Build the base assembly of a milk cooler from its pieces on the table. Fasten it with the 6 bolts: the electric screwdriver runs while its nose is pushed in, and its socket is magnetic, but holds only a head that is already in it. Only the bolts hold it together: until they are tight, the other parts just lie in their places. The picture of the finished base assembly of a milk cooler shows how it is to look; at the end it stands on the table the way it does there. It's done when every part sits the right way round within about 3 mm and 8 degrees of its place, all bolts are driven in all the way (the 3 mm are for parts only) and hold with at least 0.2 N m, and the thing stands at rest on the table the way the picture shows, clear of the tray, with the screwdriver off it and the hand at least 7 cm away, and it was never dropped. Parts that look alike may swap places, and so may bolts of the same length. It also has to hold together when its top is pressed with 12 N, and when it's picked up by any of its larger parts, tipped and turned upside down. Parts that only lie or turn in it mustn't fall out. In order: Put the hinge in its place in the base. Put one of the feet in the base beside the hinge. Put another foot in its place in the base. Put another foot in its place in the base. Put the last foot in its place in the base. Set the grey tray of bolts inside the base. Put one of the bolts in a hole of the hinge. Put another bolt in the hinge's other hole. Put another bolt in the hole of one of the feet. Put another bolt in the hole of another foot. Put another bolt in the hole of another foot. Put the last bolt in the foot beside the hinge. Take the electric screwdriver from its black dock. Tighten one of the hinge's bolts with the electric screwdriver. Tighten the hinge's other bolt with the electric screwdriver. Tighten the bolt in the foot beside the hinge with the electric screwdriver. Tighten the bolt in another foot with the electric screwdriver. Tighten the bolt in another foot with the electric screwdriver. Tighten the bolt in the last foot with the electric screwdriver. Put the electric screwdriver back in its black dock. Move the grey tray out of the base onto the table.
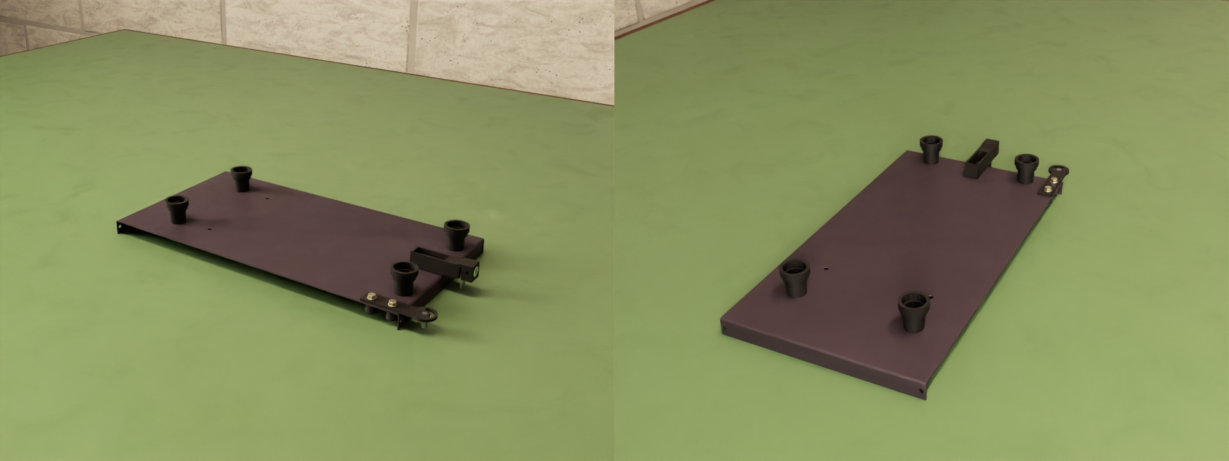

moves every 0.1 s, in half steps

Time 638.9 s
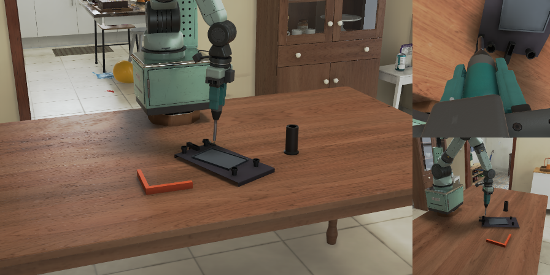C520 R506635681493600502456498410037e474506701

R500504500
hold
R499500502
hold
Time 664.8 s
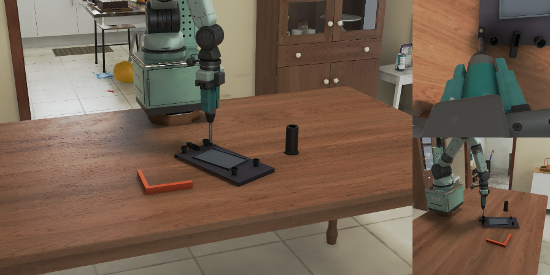C520 R500638685500600500444499417037e473504702

hold
hold
R500506500
hold
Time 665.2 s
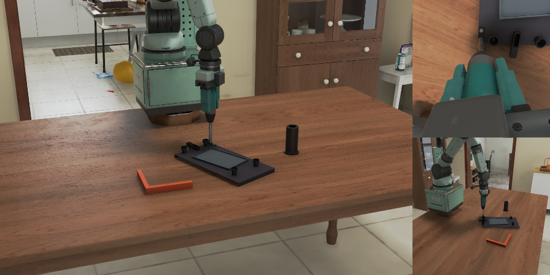C520 R500638685500600500444500417037e473504702

R499506502
hold
hold
hold
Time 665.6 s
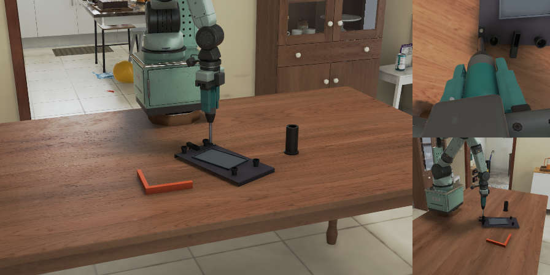C520 R500638685500600500444499417037e473504702

R500506500
hold
hold
R499506502
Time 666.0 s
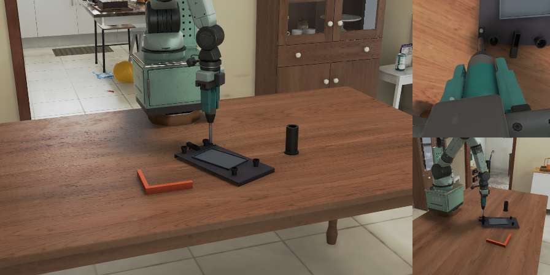C520 R500638685499600500444500417037e473505702

hold
hold
hold
hold
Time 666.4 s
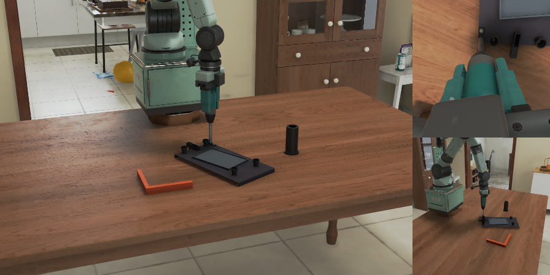C520 R500638685500600500444500417037e474505702

R497506500
hold
R499506502
hold
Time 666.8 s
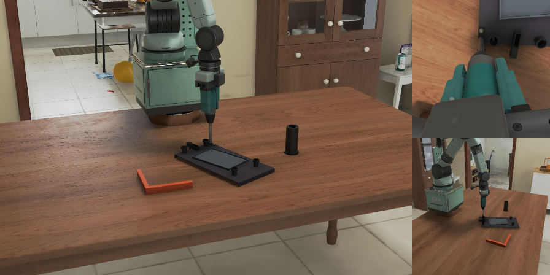C520 R500639685500600500444500417037e473505702

hold
hold
R498506499
hold
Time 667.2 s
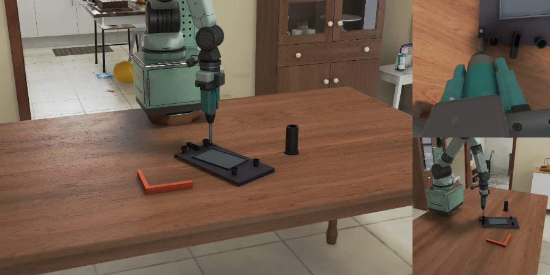C520 R500639685500600500444500417037e473505702

R499506502
R499506502
hold
hold
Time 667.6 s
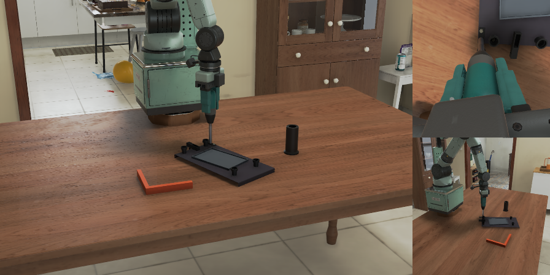C520 R500639685500600500444500417037e474505702

hold
R497506500
hold
hold
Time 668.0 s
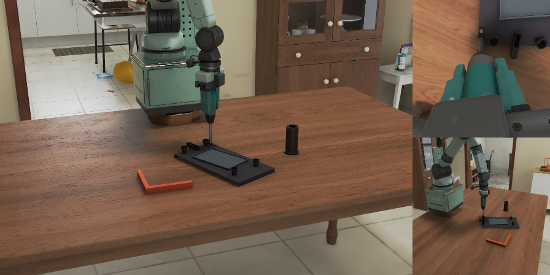C520 R500639685500600500444500417037e473505701

hold
hold
hold
hold
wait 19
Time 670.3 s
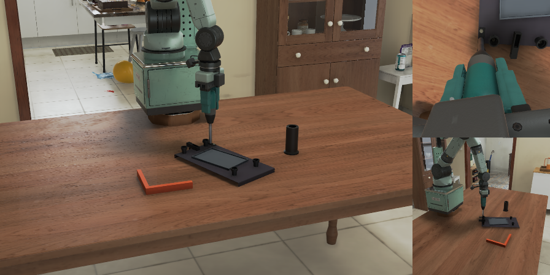C520 R500639685500600500444500417037e473505701

hold
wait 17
R498498499
R498490499500500500500
R500486500
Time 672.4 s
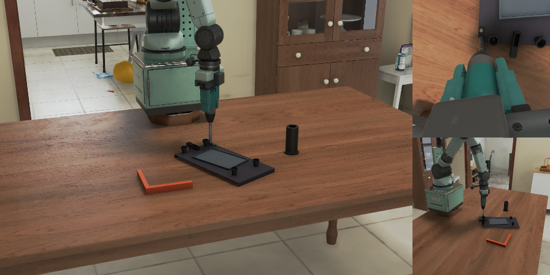C520 R500638685501600500444501417037e472504702

R498482499
R496474489
R491472480
R486478476
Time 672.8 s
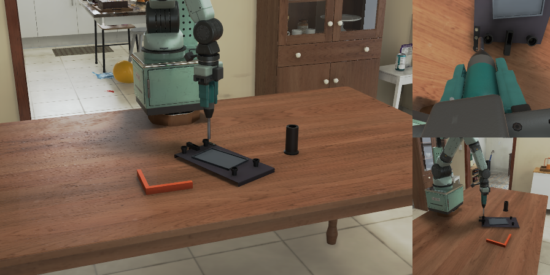C520 R499633682500600500444500417037e468502704

R485488477
R492494485
hold
R500498500
hold
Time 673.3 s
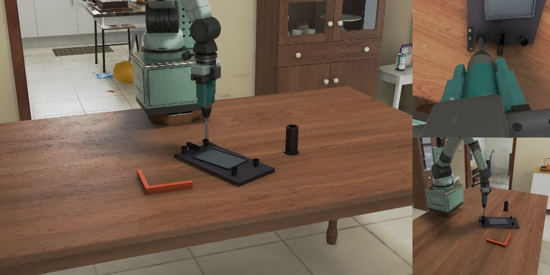C520 R497632680500600500444500417037e465502704

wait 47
R497500500500506500500
R495502503500514500500
R496504505500520500500
R499504502500522500500
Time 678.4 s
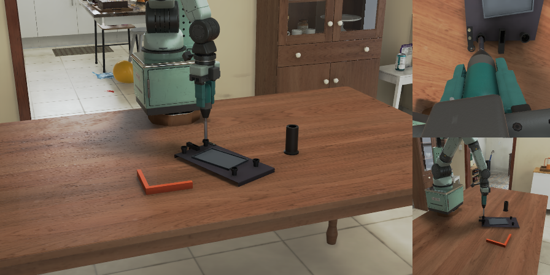C520 R496633680500600500436500423037e466502704

R500504500500522500500
R500504500500522500500
R500504500500522500500
R500504500500522500500
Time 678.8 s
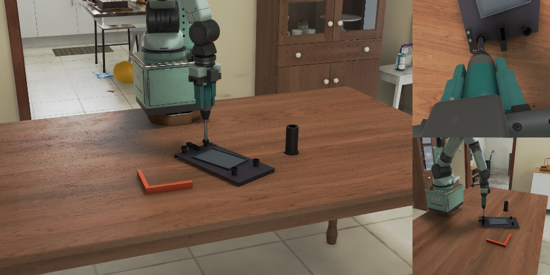C520 R496634680500600500425500434037e468502704

R500504500500516500500
R500504500
R500504500
R500504500
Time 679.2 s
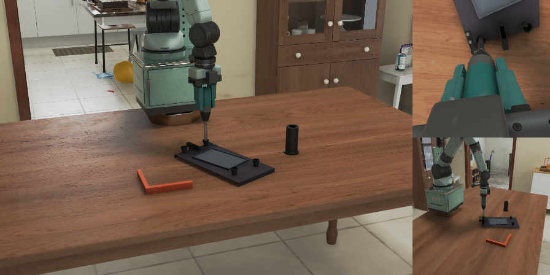C520 R496635680500600500420500440037e470503703

R499502502
R499502502
R500502500
hold
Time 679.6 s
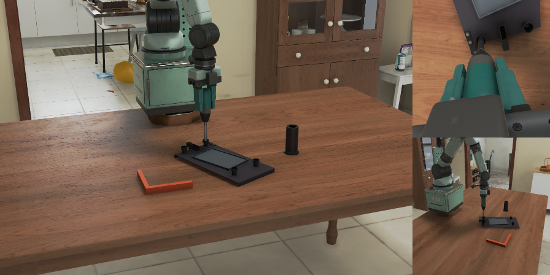C520 R496636680500600500420500440037e470503703

R500500500
hold
R500500500
hold
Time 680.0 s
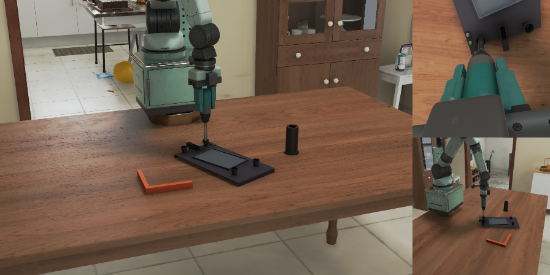C520 R496636680500600500420500440037e471504703

hold
hold
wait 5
R498498499
R498500499
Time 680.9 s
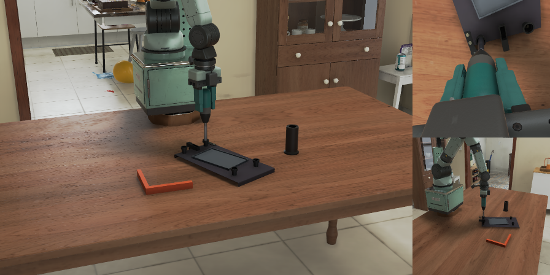C520 R496636680500600500420500440037e471504702

hold
hold
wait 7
R501498498
R503500500
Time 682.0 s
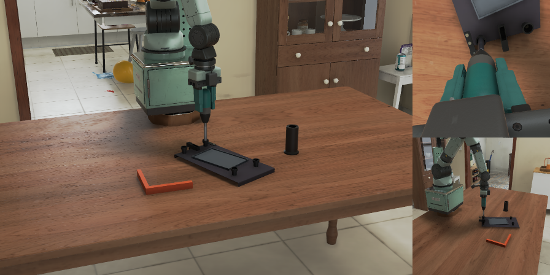C520 R496636680500600500420500440037e470504702

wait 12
R500500500
R500502500
R499506502
R499510502
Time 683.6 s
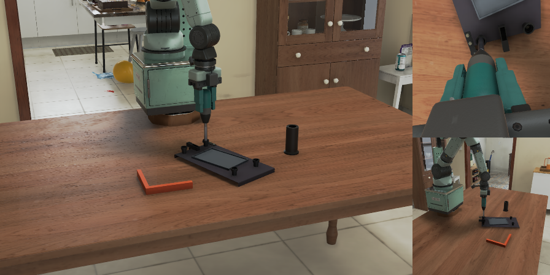C520 R497637680500600500420500440037e471504702

R499510502
R497508500
R497508500
hold
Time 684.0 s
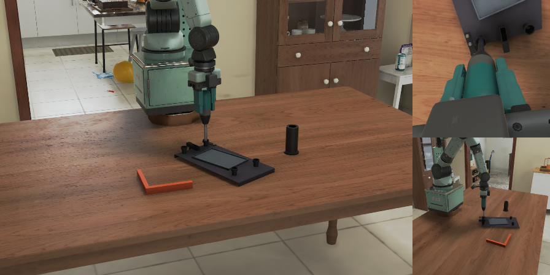C520 R496638680501600500420501440037e471504702

R499508502
hold
hold
hold
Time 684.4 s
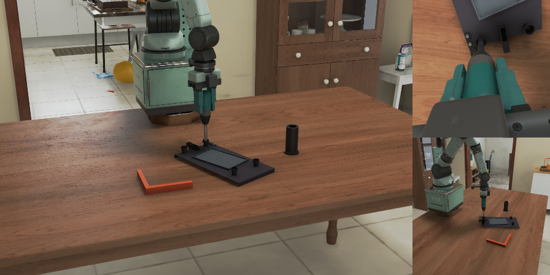C520 R496638680500600500420500440037e471504702

hold
hold
hold
hold
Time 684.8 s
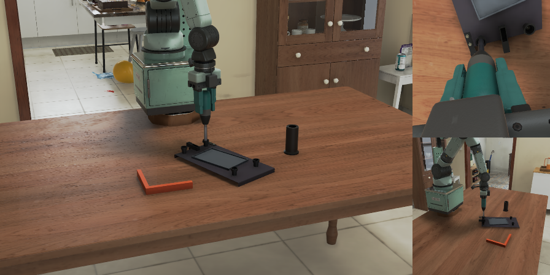C520 R496638680501600500420500440037e471504701

hold
hold
hold
hold
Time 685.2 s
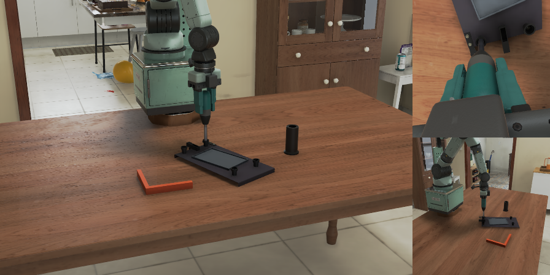C520 R496638680501600500420500440037e471504701

hold
hold
R500506500
hold
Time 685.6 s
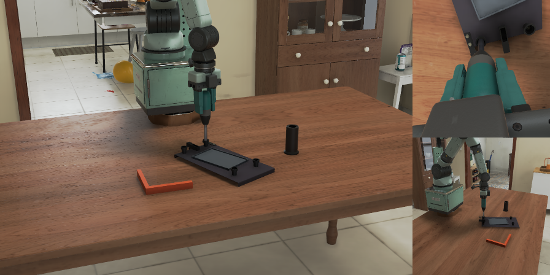C520 R496638680501600500420500440037e471505701

hold
hold
hold
hold
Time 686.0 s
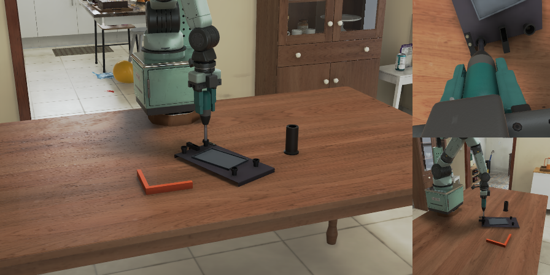C520 R496638680500600500420500440037e471505701

hold
hold
hold
hold
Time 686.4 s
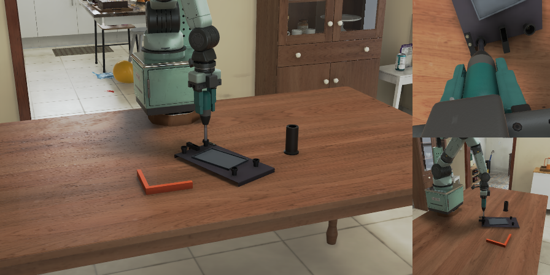C520 R496638680500600500420500440037e471505701

R497506500
hold
hold
hold
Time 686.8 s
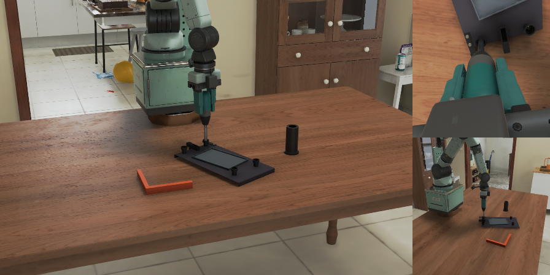C520 R496638680501600500420501440037e471505701

R500506500
hold
hold
hold
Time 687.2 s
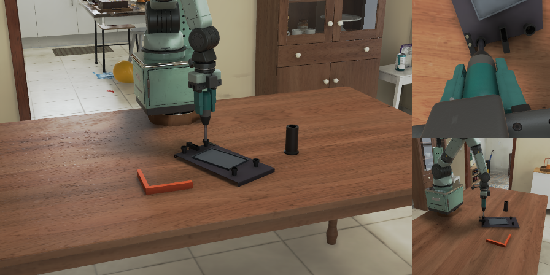C520 R496638680500600500420500440037e471505701

hold
R499506502
hold
hold
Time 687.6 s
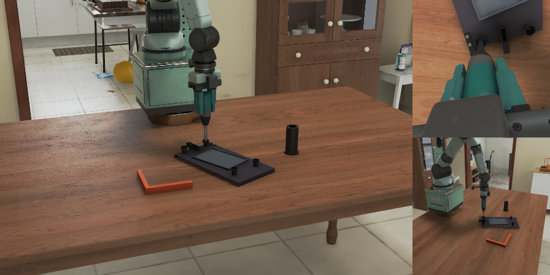C520 R496639680500600500421500439037e472505701

hold
hold
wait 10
R500502500
R498492499
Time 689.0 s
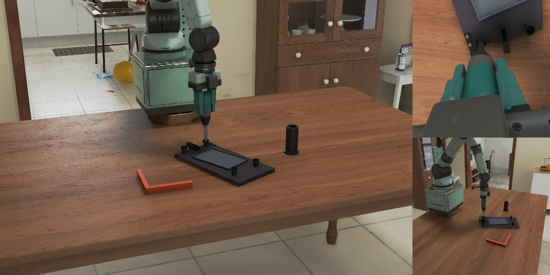C520 R496638680500600500420500440037e472505701

R498480499500500500500
R499470502
R497462497
R483464483
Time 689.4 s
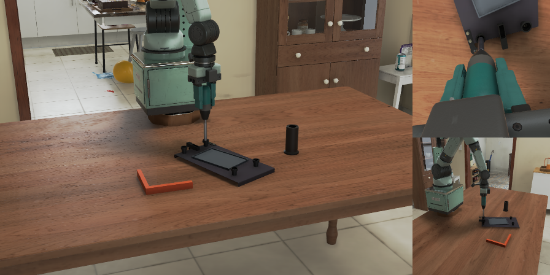C520 R496633680500600500420500440037e468501705

R464472465
R445480444
R436492434
R442510444
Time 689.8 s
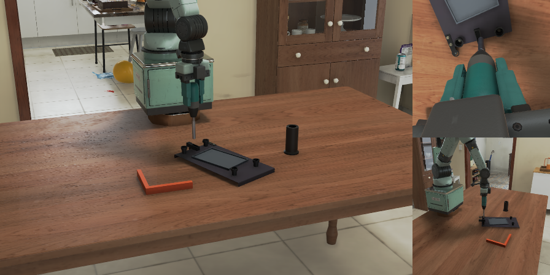C520 R486629669500600500420500440037e458502704

R459518461
R483512483
R495502493
hold
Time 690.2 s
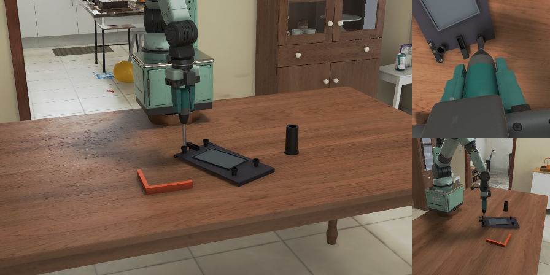C520 R480632664500600500420500440037e455504700

hold
hold
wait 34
R499500502500496500500
R497502503500486500500e491504495
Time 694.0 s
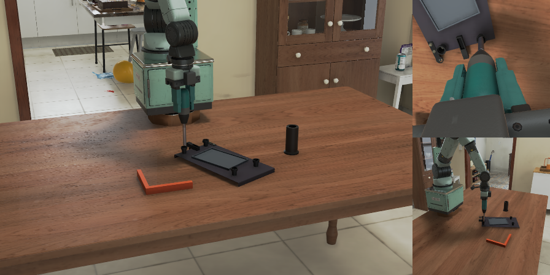C520 R480632664500600500421500439037e455504700

R498506506500476500500
R499506504500470500500
R499504502500470500500
R498504499500470500500
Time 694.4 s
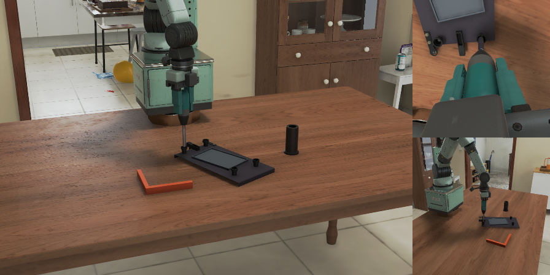C520 R480633665500600500435500424037e453505699

R500504500500470500500
R500504500500472500500
R500504500499474502500
R500504500
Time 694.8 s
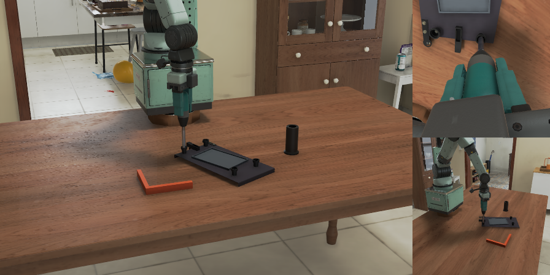C520 R480634665500600500452500412037e451507698

R500504500500496500500
R498504499
R498504499
R499504502
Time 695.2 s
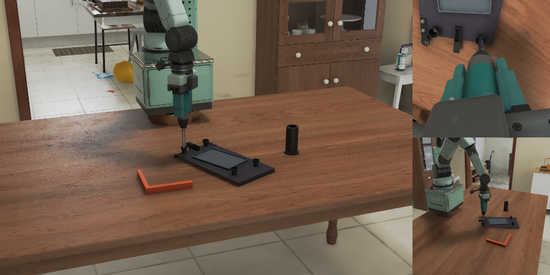C520 R479636665500600500453500412037e451507697

R499504502
R500502500
hold
hold
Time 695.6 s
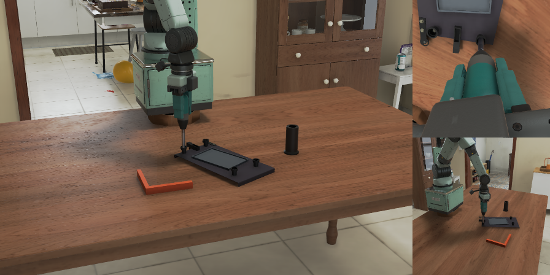C520 R479636665499600500453500412037e452508697

R500500500
hold
hold
hold
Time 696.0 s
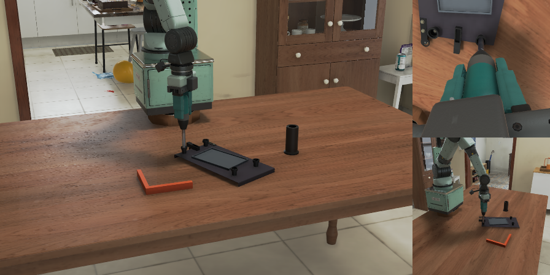C520 R479637665500600500453500412037e451508697

hold
hold
hold
hold
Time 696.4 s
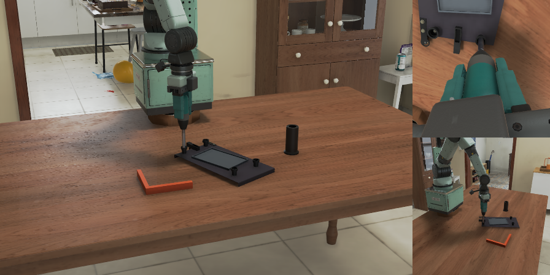C520 R479637665500600500453500412037e451508697

R500498500
R503498500
hold
R503500500
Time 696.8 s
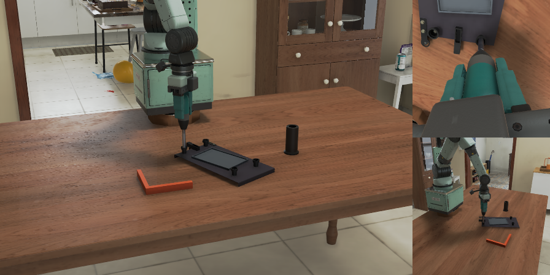C520 R480637665500600500453500412037e452508696

R500502500
R500504500
R499508502
R499510502
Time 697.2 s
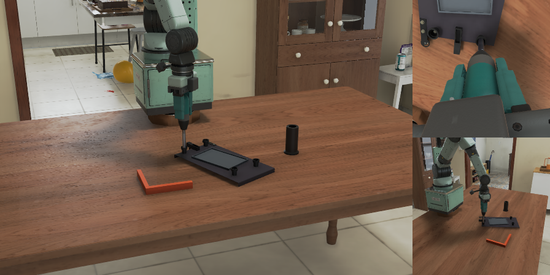C520 R480637665500600500453500412037e452508696

R499510502
hold
hold
hold
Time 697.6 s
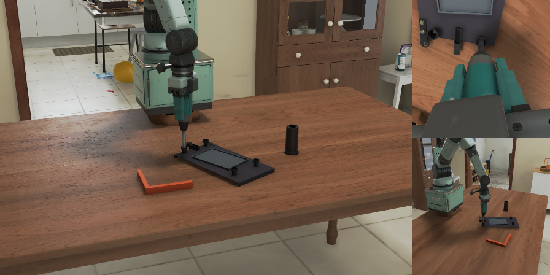C520 R480638665500600500453500411037e452508696

hold
R499508502
hold
hold
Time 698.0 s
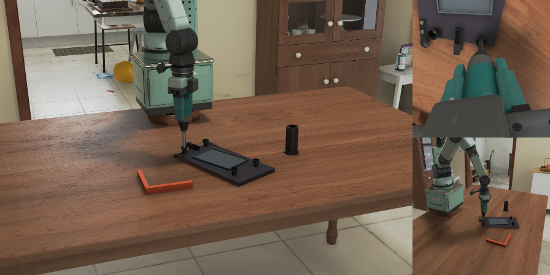C520 R480638665500600500453500411037e453509696

hold
hold
hold
hold
